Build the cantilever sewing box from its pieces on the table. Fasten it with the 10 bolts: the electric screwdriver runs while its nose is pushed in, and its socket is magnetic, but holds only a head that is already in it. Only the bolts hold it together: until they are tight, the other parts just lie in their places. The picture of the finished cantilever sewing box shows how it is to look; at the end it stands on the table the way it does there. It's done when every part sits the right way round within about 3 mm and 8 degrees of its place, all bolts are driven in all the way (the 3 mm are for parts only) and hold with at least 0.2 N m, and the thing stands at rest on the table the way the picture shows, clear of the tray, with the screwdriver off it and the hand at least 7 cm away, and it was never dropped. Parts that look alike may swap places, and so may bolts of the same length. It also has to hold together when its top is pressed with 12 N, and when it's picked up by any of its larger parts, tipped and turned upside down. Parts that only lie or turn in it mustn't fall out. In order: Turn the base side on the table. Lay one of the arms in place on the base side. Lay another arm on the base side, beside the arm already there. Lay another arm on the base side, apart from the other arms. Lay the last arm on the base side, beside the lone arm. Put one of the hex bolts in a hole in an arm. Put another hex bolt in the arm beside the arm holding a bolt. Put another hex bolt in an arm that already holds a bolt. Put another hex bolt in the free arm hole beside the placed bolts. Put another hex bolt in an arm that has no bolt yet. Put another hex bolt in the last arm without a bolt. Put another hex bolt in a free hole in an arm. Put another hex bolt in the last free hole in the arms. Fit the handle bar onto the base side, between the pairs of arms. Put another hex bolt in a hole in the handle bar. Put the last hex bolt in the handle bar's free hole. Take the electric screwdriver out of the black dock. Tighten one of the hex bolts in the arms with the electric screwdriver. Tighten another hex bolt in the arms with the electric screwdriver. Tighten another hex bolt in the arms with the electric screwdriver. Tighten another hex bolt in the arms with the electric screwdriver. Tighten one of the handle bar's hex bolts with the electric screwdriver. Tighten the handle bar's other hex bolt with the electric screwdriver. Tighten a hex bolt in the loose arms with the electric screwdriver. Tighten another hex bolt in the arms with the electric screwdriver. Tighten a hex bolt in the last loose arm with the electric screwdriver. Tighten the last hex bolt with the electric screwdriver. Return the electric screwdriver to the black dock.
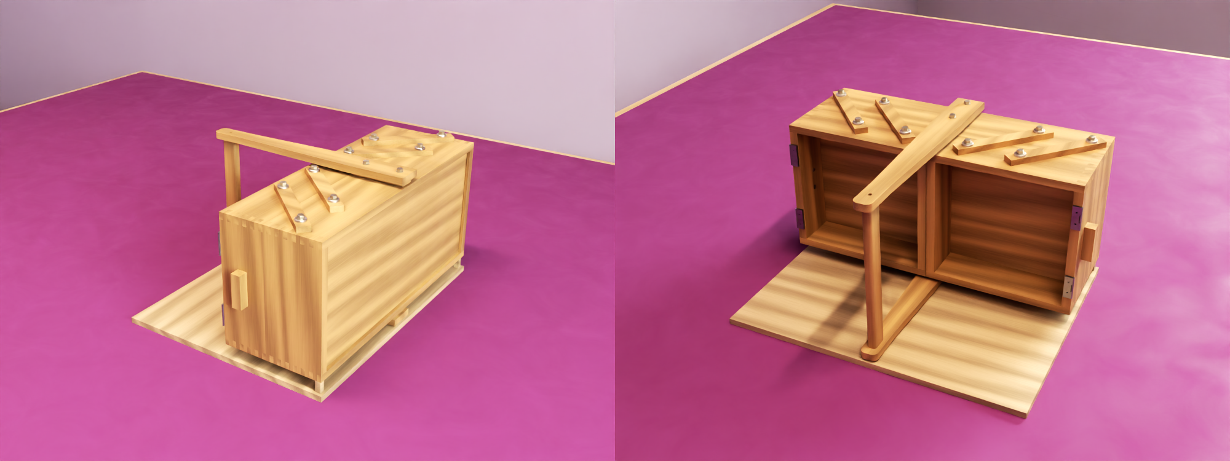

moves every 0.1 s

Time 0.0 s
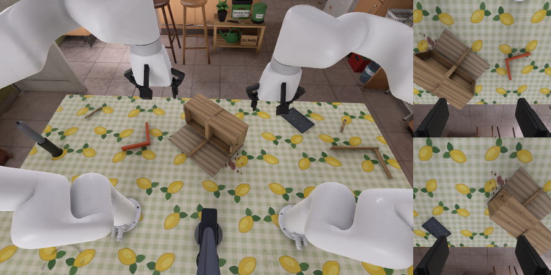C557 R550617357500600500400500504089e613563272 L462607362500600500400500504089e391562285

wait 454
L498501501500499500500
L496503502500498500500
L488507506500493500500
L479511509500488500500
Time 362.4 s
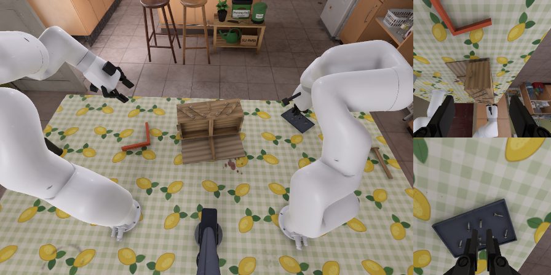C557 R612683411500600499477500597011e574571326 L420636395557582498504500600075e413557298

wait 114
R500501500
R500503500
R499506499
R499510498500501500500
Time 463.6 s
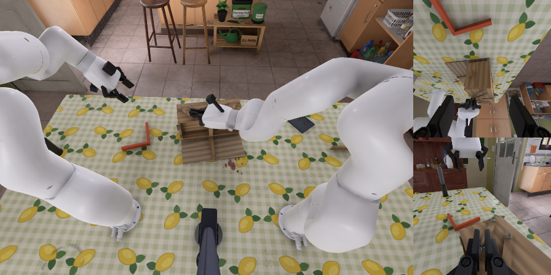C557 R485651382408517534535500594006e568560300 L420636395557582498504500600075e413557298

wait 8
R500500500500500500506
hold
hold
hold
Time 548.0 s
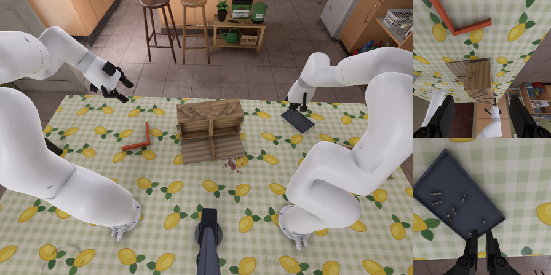C557 R611683418501600500401501510011e602572325 L419636395557582498504500600075e413557298

R499503498
R498507497
R498512496
R498515494
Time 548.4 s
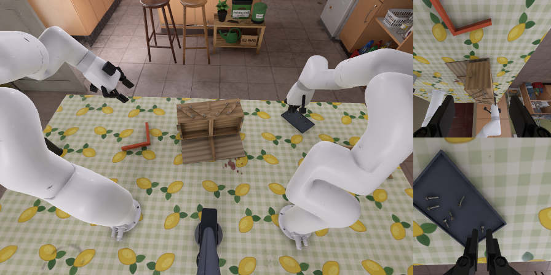C557 R610687417501600500401501510011e603572325 L419636395557582498504500600075e413557298

R498515494e507504502
R499511497
R500510498
R500508499
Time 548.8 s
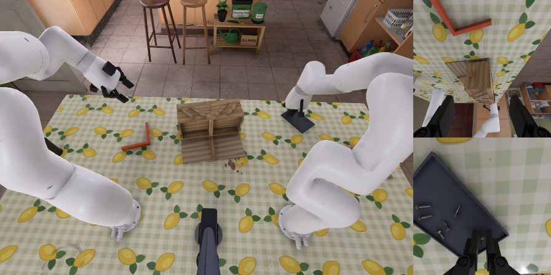C557 R609691416501600500401501510011e605574326 L419636395557582498504500600075e413557298

R500507499
R500505499
R500503500
R500502500
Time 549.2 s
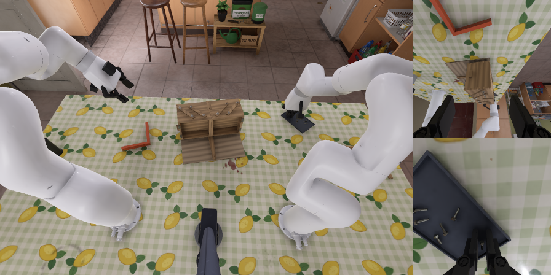C557 R610693415501600500401501510011e605574327 L419636395557582498504500600075e413557298

R499502500
hold
hold
R500500499500500500489
hold
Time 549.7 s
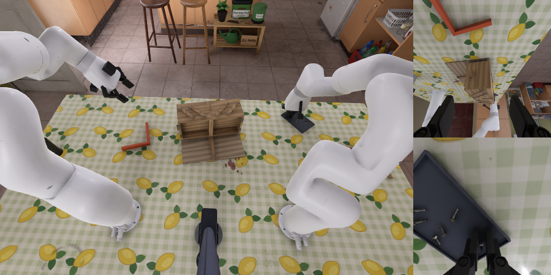C557 R609694415501600500401501510011e605575327 L419636395557582498504500600075e413557298

hold
hold
hold
hold
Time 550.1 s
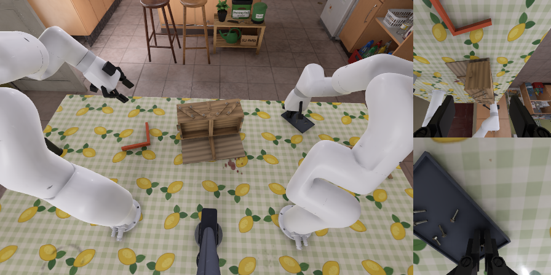C557 R609694415501600500401501510006e605574327 L419636395557582498504500600075e413557298

hold
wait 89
R500498501
R499494500500501501500
R494483499501503502500
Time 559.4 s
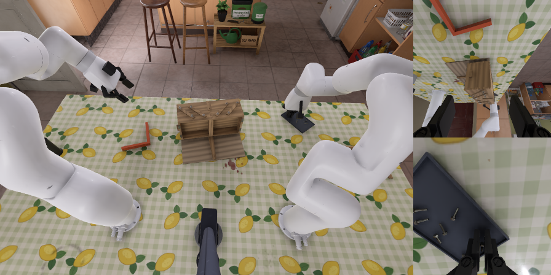C557 R609692415500600500401500511006e605574327 L419636395557582498504500600075e413557298

R489473497501506504500
R479465495502510508500
R472463491502516512500
R464464490503519515500
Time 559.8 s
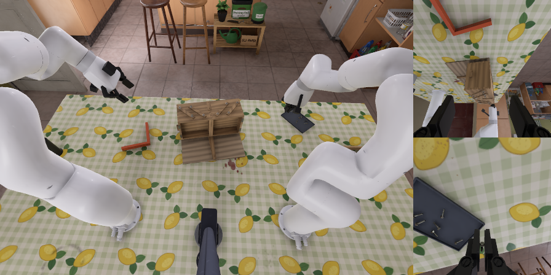C557 R599678412488599505405487528006e602567318 L419636395557582498504500600075e413557298

R460465490502520517500
R459468490500520518500
R460469490499520519500
R459469489499520519500
